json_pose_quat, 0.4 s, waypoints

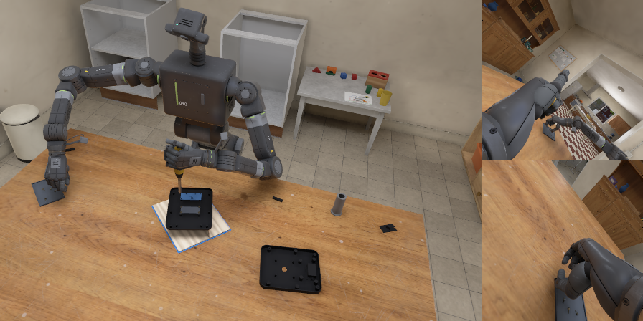R 498 -372 64, -1 0 -100, 91 41 0, 3, tips 18 34 107, 18 61 108, 6 43 74, -10 41 66, -21 39 60. L 422 35 344, -23 -97 12, -96 21 -19, 0, tips 66 -95 80, 21 -39 75, 5 -37 74, -11 -38 74, -29 -45 74. Base. Camera 1317 509 1126, -75 -17 -65, -28 96 7
{"right": {"position": [0.498, -0.372, 0.064], "rotation": [0.003, -0.543, -0.840, 0.000], "gripper": 0.003, "thumb": [0.018, 0.034, 0.107], "index": [0.018, 0.061, 0.108], "middle": [0.006, 0.043, 0.074], "ring": [-0.010, 0.041, 0.066], "little": [-0.021, 0.039, 0.060]}, "left": {"position": [0.422, 0.035, 0.344], "rotation": [0.540, 0.358, -0.559, 0.517], "gripper": 0.000, "thumb": [0.066, -0.095, 0.080], "index": [0.021, -0.039, 0.075], "middle": [0.005, -0.037, 0.074], "ring": [-0.011, -0.038, 0.074], "little": [-0.029, -0.045, 0.074]}, "base": [0.000, 0.000, 0.000]}

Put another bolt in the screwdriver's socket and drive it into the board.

{"right": {"position": [0.496, -0.498, 0.047], "rotation": [0.000, -0.653, -0.757, 0.000], "gripper": 0.004, "index": [0.018, 0.060, 0.108], "ring": [-0.010, 0.041, 0.065]}, "left": {"position": [0.422, 0.035, 0.345], "rotation": [0.538, 0.359, -0.561, 0.516], "thumb": [0.065, -0.096, 0.080], "index": [0.022, -0.040, 0.071], "middle": [0.005, -0.038, 0.068], "ring": [-0.011, -0.039, 0.070], "little": [-0.029, -0.045, 0.072]}}
